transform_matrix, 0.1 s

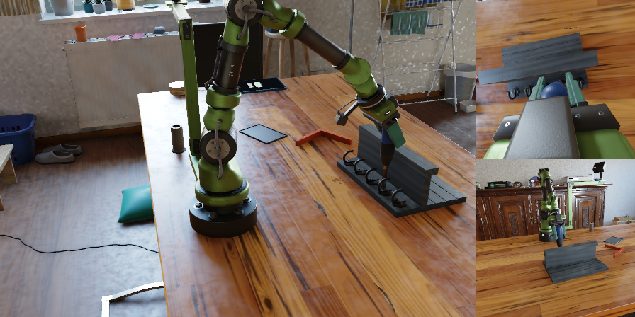R 445 -9 928, 52 4 -85, 9 -100 1, 40. Camera -171 -1057 1447, 18 88 -44, 97 -22 -4
matrix: 0.848 0.089 0.523 0.445 0.081 -0.996 0.038 -0.009 0.524 0.010 -0.851 0.928; gripper: 0.040

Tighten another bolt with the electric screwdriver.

matrix: 0.845 0.086 0.527 0.445 0.080 -0.996 0.035 -0.009 0.528 0.013 -0.849 0.922; gripper: 0.000
